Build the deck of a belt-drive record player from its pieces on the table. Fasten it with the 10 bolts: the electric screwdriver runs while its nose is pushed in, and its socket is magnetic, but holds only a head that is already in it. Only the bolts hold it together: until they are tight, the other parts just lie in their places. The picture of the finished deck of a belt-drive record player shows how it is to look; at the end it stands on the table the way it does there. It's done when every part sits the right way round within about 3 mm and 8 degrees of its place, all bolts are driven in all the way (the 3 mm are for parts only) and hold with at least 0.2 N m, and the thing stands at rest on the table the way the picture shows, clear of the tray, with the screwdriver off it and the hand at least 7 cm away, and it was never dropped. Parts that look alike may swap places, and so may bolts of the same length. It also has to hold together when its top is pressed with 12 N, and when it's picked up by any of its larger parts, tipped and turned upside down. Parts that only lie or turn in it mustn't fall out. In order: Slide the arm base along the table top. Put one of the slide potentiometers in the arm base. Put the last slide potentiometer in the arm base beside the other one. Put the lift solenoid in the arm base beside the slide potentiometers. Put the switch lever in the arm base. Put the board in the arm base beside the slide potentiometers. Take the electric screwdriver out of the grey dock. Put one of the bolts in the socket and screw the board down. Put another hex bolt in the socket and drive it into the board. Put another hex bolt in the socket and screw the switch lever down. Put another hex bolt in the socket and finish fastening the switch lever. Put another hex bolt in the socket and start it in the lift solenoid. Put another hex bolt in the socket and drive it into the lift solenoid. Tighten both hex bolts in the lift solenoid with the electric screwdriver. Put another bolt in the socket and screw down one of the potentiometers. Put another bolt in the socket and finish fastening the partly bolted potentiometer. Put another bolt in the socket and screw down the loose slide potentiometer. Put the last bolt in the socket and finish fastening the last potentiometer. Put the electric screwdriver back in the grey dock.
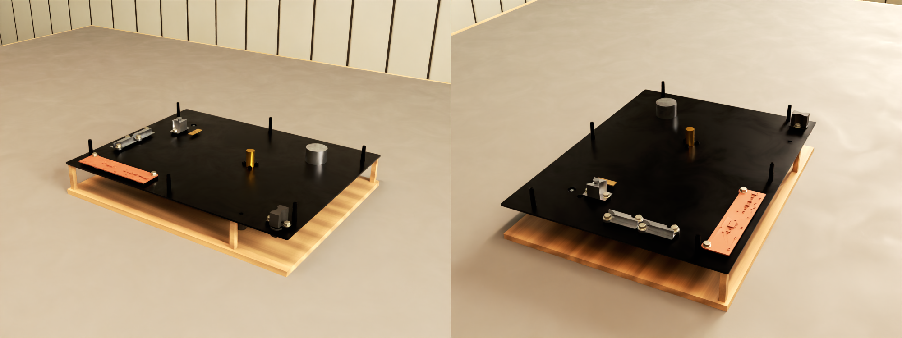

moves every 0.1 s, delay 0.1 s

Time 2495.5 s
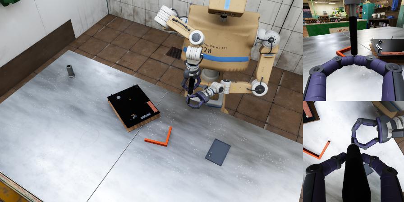C548 R555751500506600498596495526022t500481645i500519646e520670545 L555786498417503444444500583000t500508630i500495631e667780529

R501499501500511500500
R501499501500510500500
R501499502500510500500e503500500
R500498502500511500500
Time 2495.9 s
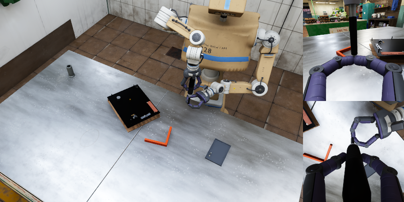C548 R555751500505600497599495510022t500481645i500520646e520670545 L555786498417503444444500583000t500508630i500495631e667780529

R500498502500511500500t500529486
R500499501500510500500
R500499501500510500500
R501499501500509500500
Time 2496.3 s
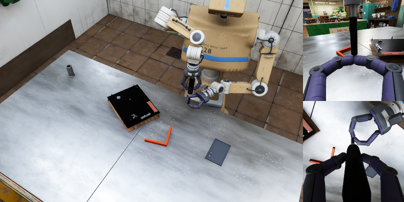C548 R555751500505600497600495495022t500481645i500520646e520671545 L555786498417503444444500583000t500508630i500495631e667781529

R501499502500509500500
R500498502500510500500
R500498502500510500500
R500498501500509500500
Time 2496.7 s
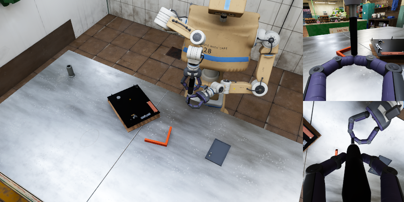C548 R556751500504600496598495481022t500481645i500519646e519671544 L555786498417503444444500583000t500508630i500495631e667781529

R501499501500509500500e503499499
R501499501500509500500
R501499501500509500500e503497501
R500499501500509500500
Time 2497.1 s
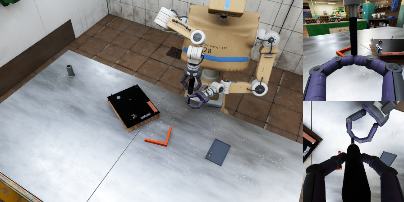C548 R556751500504600496594495468022t500481645i500519646e520671544 L555786498417503444444500583000t500508630i500495631e667780529

R500498502500510500500
R500498502500510500500
R501498501500509500500
R501498501499507500500
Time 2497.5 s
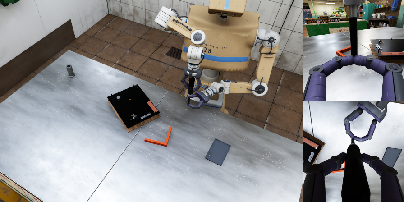C548 R556751500503600495589495455022t500481645i500519646e520671544 L555786498417503444444500583000t500508630i500495631e667780529

hold
hold
hold
hold
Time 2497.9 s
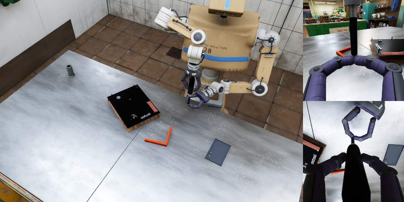C548 R556751500503600494587495451022t500481645i500519646e520671544 L555786498417503444444500583000t500508630i500495631e667780529

hold
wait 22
R501497501
R501495501
R501493501
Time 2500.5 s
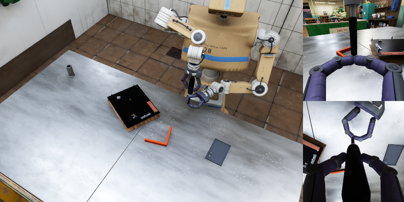C548 R556751499503600494587495451022t500481645i500519646e520671544 L555786498417503444444500583000t500508630i500495631e667780529

R500493501
R499493499
R498493498
R499494498
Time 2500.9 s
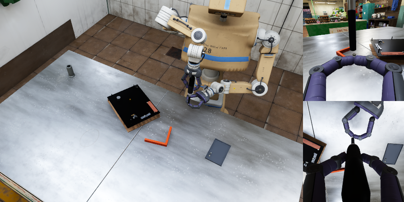C548 R556749499503600494587495451022t500481645i500519646e521670545 L555786498417503444444500583000t500508630i500495631e667780529

hold
hold
hold
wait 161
R500499502500491500500
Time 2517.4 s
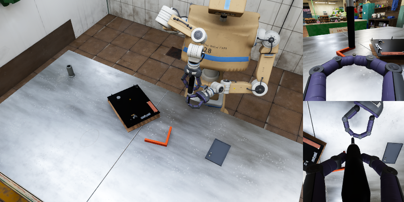C548 R556748498503600494587495451022t500481645i500519646e521670545 L555786498417503444444500583000t500508630i500495631e667780529

R500501503500474500500
R500502504500466500500
R500504505500469500500e500497503
R500503504500480500500
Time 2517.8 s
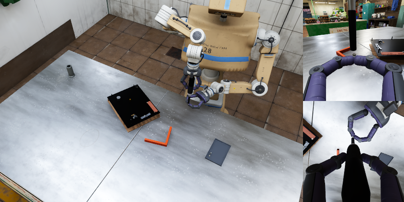C548 R555750500505600496599495489022t500481645i500519646e520669546 L555786498417503444444500583000t500508630i500495631e667780529

R501500502500491500500
hold
hold
hold
hold
